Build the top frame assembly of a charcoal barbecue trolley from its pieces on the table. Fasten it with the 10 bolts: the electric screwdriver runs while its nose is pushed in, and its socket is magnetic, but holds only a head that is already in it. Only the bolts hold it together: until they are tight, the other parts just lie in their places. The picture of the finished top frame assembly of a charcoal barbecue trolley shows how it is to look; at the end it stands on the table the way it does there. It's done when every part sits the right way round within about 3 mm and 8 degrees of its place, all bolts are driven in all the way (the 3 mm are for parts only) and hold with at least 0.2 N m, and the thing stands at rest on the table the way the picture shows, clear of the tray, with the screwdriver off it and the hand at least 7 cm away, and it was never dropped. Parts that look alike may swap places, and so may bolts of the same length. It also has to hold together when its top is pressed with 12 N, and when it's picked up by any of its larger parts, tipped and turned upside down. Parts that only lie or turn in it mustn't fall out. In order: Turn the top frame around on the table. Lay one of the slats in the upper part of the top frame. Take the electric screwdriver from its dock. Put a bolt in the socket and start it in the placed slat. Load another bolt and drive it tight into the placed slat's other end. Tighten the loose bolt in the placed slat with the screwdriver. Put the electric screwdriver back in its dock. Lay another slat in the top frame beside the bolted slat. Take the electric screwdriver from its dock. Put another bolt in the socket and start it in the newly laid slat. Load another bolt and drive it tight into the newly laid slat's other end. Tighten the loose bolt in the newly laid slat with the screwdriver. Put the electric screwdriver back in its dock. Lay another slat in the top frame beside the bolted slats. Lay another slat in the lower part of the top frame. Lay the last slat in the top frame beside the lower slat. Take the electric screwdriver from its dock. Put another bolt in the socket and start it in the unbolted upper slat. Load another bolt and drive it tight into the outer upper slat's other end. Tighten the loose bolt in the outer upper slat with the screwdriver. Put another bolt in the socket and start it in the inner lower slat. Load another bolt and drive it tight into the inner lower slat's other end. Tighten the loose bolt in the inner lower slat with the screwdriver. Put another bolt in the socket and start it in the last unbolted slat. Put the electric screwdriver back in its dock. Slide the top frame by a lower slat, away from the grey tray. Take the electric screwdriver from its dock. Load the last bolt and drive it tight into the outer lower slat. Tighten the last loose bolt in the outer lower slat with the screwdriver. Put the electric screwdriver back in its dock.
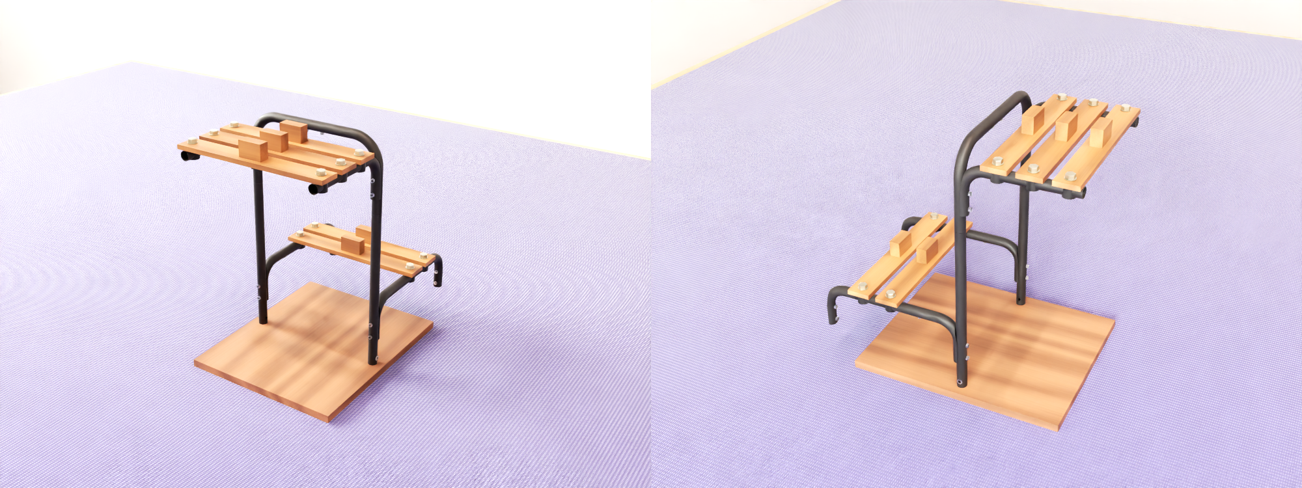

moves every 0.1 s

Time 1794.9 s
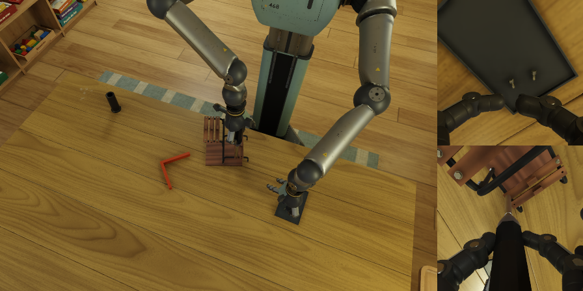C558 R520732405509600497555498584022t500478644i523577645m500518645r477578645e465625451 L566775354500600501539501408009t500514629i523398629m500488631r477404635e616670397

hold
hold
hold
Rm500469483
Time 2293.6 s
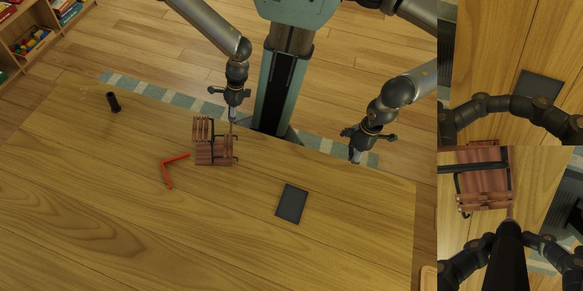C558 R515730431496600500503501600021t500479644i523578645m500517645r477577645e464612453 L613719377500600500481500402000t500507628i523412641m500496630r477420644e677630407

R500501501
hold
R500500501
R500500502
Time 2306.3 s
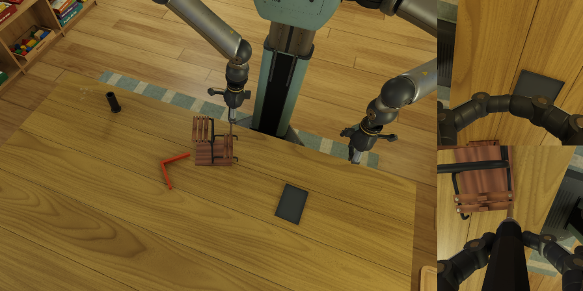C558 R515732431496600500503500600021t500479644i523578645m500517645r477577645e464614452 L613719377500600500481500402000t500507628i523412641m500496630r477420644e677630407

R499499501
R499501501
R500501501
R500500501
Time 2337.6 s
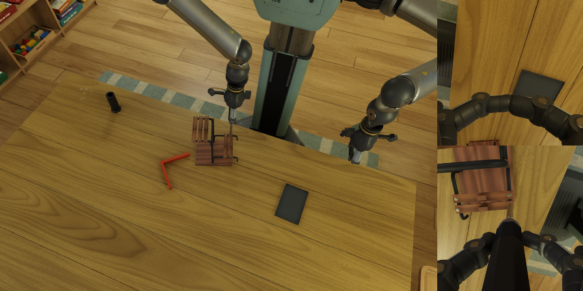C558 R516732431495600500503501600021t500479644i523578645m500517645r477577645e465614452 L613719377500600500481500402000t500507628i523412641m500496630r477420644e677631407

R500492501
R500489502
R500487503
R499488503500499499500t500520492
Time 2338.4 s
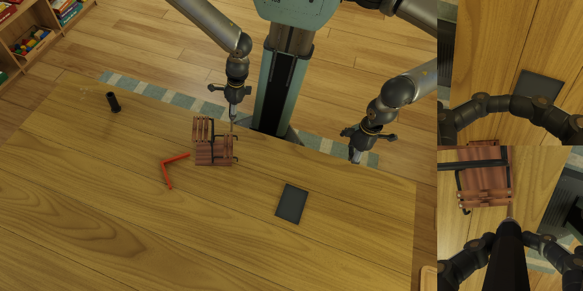C558 R516727431496600499502501600021t500479644i523578645m500517645r477577645e464611454 L613719377500600500481500402000t500507628i523412641m500496630r477420644e677631407

R500501502
hold
hold
R499498501
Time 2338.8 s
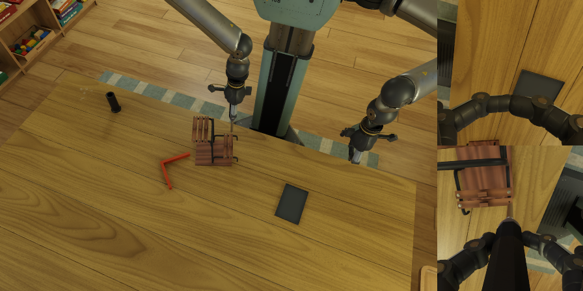C558 R516727432496600500502501600021t500479644i523578645m500517645r477577645e464611454 L613719377500600500481500402000t500507628i523412641m500496630r477420644e677631407

hold
hold
hold
hold
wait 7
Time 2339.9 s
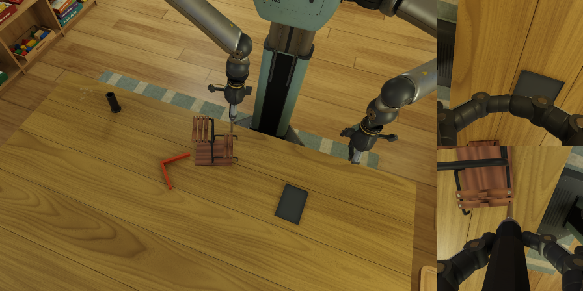C558 R516727431496600500502501600021t500479644i523578645m500517645r477577645e464611454 L613719377500600500481500402000t500507628i523412641m500496630r477420644e677631407

hold
hold
hold
hold
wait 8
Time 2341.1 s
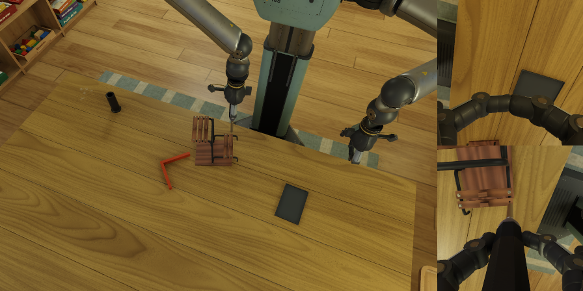C558 R516727431496600500502501600021t500479644i523578645m500517645r477577645e464611454 L613719377500600500481500402000t500507628i523412641m500496630r477420644e677631407

hold
hold
hold
hold
hold
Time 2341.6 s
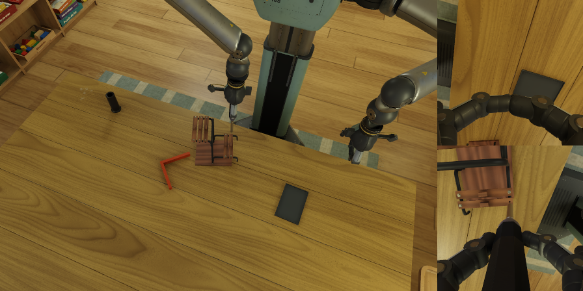C558 R516727431496600500502501600021t500479644i523578645m500517645r477577645e464611454 L613719377500600500481500402000t500507628i523412641m500496630r477420644e677631407

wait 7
Rm500471484
hold
hold
hold
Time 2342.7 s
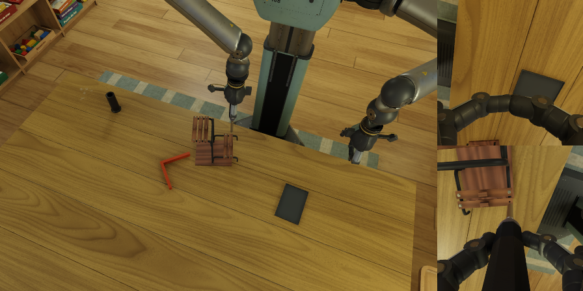C558 R516727431496600500502501600021t500479644i523578645m500517645r477577645e464611454 L613719377500600500481500402000t500507628i523412641m500496630r477420644e677631407

hold
hold
hold
hold
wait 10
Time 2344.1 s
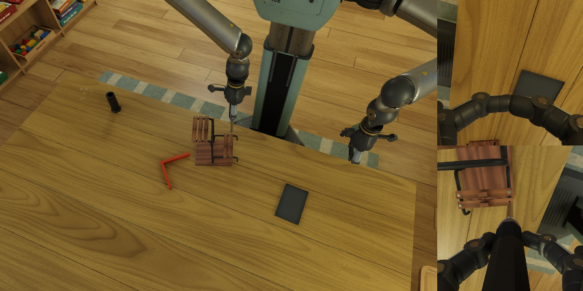C558 R516727431496600500502501600021t500479644i523578645m500517645r477577645e464611454 L613719377500600500481500402000t500507627i523412641m500496630r477420644e677631407

hold
hold
hold
hold
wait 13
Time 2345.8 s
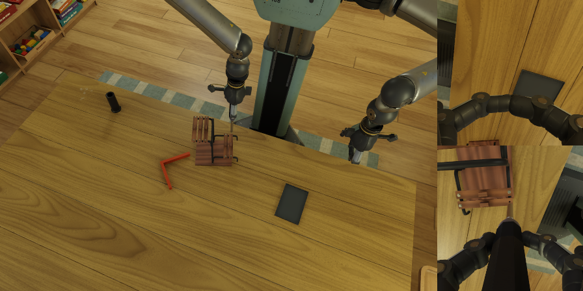C558 R516727431496600500502501600021t500479644i523578645m500517645r477577645e464611454 L613719377500600500481500402000t500507628i523412641m500496630r477420644e677631407

hold
hold
hold
hold
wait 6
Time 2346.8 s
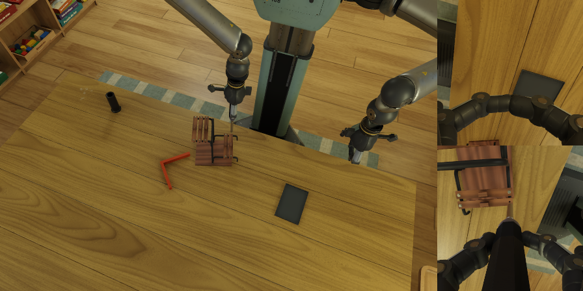C558 R516727431496600500502501600021t500479644i523578645m500517645r477577645e464611454 L613719377500600500481500402000t500507628i523412641m500496630r477420644e677631407

hold
hold
hold
hold
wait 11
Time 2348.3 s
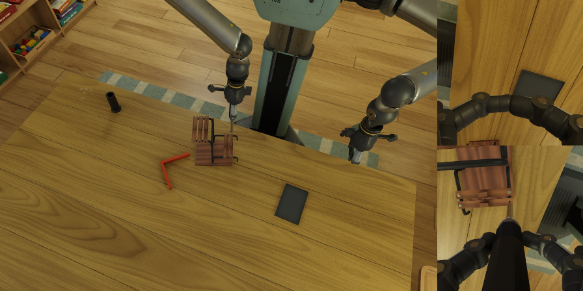C558 R516727431496600500502501600021t500479644i523578645m500517645r477577645e464611454 L613719377500600500481500402000t500507628i523412641m500496630r477420644e677631407

hold
R499500501
R499502501
R499503501
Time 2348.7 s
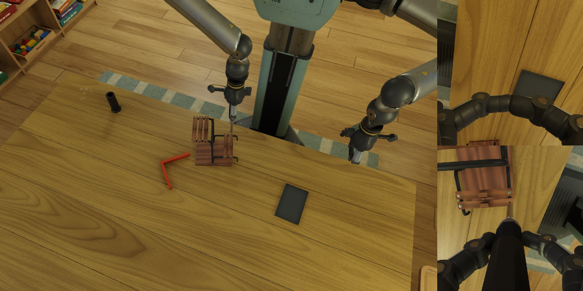C558 R516728431496600500502501600021t500479644i523578645m500517645r477577645e464611453 L613719377500600500481500402000t500507628i523412641m500496630r477420644e677631407

R499503501
R499502501
hold
R499499502
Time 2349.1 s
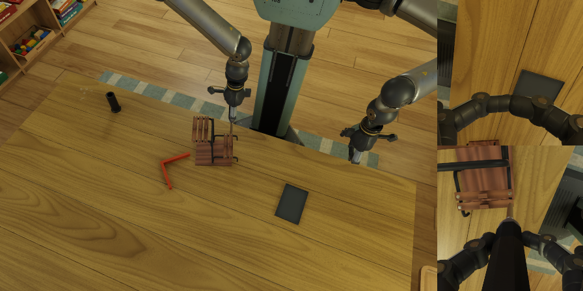C558 R515730431496600499502501600021t500479644i523578645m500517645r477577645e464613453 L613719377500600500481500402000t500507628i523412641m500496630r477420644e677631407

hold
hold
hold
hold
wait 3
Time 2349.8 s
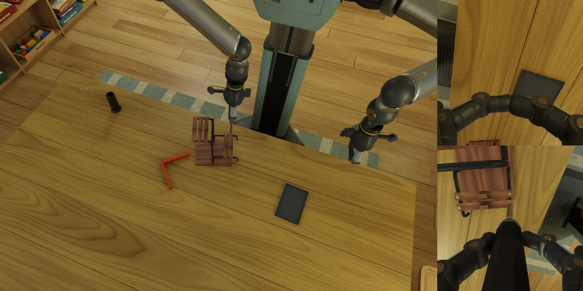C558 R515730431496600500502501600021t500479644i523578645m500517645r477577645e463613453 L613719377500600500481500402000t500507628i523412641m500496630r477420644e677631407

hold
hold
hold
hold
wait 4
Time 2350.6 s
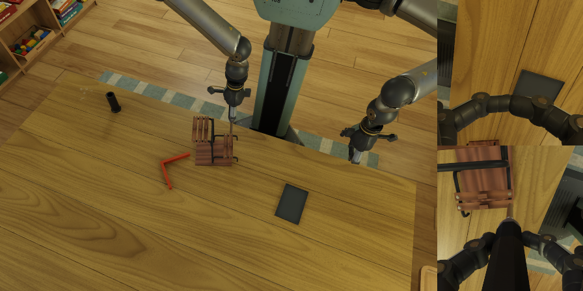C558 R515730431496600500502501600021t500479644i523578645m500517645r477577645e463613453 L613719377500600500481500402000t500507628i523412641m500496630r477420644e677631407

hold
hold
hold
hold
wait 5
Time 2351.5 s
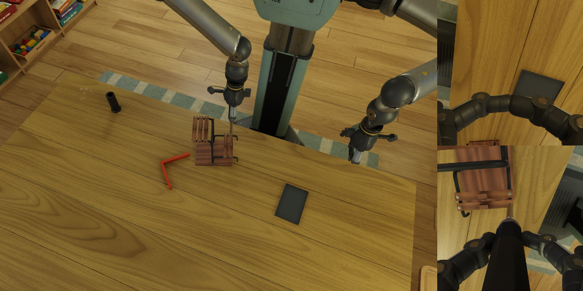C558 R515730431496600500502501600021t500479644i523578645m500517645r477577645e463613453 L613719377500600500481500402000t500507628i523412641m500496630r477420644e677631407

hold
hold
R500499501
R500500501
R500501501
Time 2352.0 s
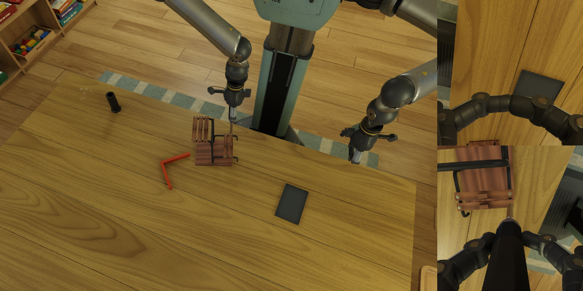C558 R516730431496600500502501600021t500479644i523578645m500517645r477577645e464613453 L613719377500600500481500402000t500507628i523412641m500496630r477420644e677631407

hold
R500500502
R500500502
R500500502
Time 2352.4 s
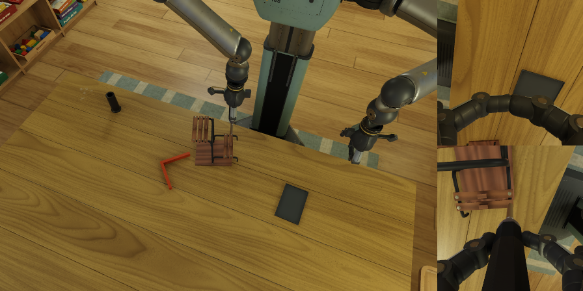C558 R516731431496600500502501600021t500479644i523578645m500517645r477577645e464613453 L613719377500600500481500402000t500507628i523412641m500496630r477420644e677631407

R499500501
R499500501
R500498502
hold
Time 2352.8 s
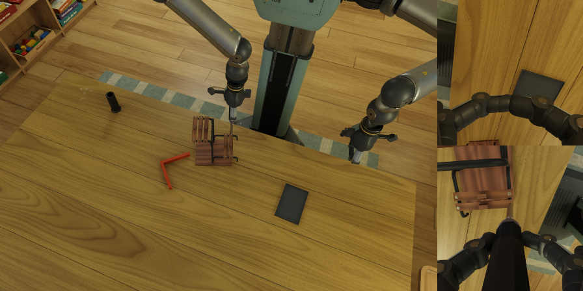C558 R516731431496600500502501600021t500479644i523578645m500517645r477577645e464613453 L613719377500600500481500402000t500507627i523412641m500496630r477420644e677631407

R499499501
R499499501
hold
hold
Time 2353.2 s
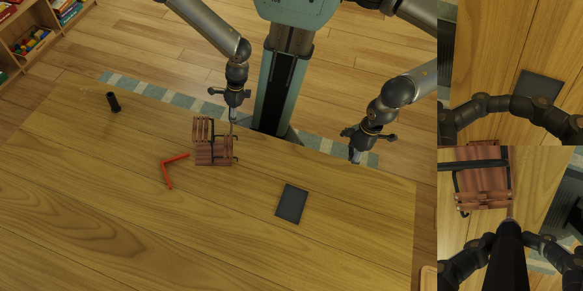C558 R516731431496600500502501600021t500478644i523578645m500517645r477577645e464613453 L613719377500600500481500402000t500507628i523412641m500496630r477420644e677631407

hold
hold
hold
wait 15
R499497501m500471485
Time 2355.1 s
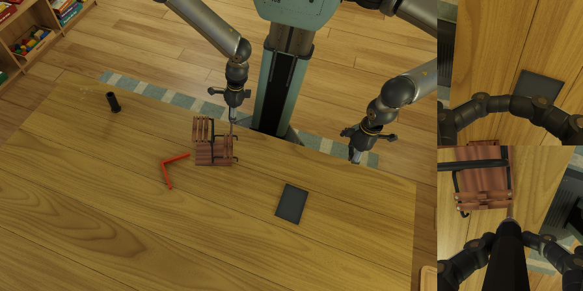C558 R516731431496600500502501600021t500478644i523578645m500517645r477577645e464613453 L613719377500600500481500402000t500507627i523412641m500496630r477420644e677631407

R499496501
R500496501
R500496502
hold
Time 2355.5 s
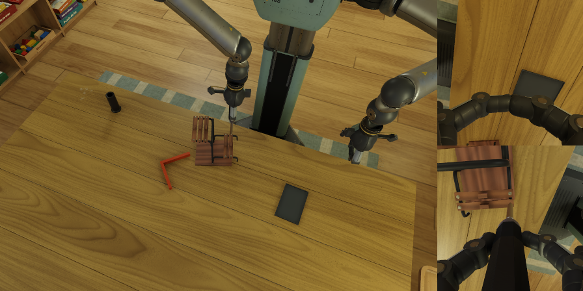C558 R516730431496600500502501600021t500478644i523578645m500517645r477577645e464613453 L613719377500600500481500402000t500507628i523412641m500496630r477420644e677631407

hold
hold
hold
hold
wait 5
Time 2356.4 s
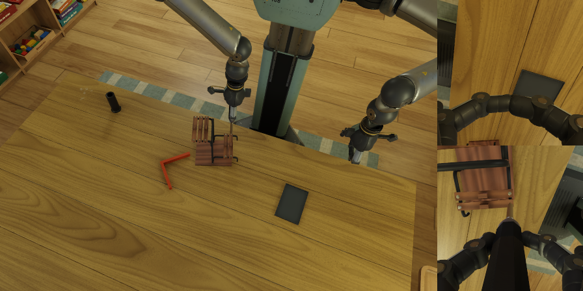C558 R516730431496600500502501600021t500478644i523578645m500517645r477577645e463613453 L613719377500600500481500402000t500507628i523412641m500496630r477420644e677631407

hold
hold
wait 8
R499499501
R499500501
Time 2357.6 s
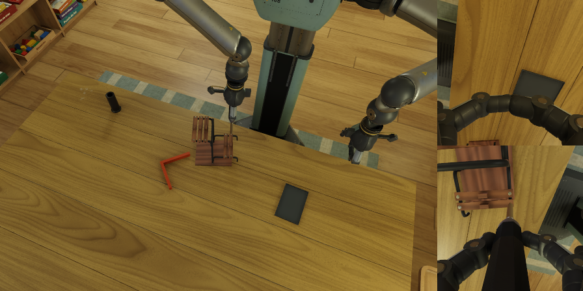C558 R515730431496600499502501600021t500478644i523578645m500517645r477577645e463613453 L613719377500600500481500402000t500507627i523412641m500496630r477420644e677631407

hold
R500500502
R500501502
hold
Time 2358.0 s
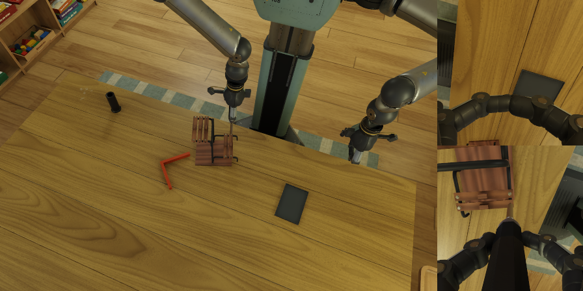C558 R515730431496600500502501600021t500478644i523578645m500517645r477577645e464613453 L613719377500600500481500402000t500507628i523412641m500496630r477420644e677631407

R500500501
R500500501
R499500501
R499498502
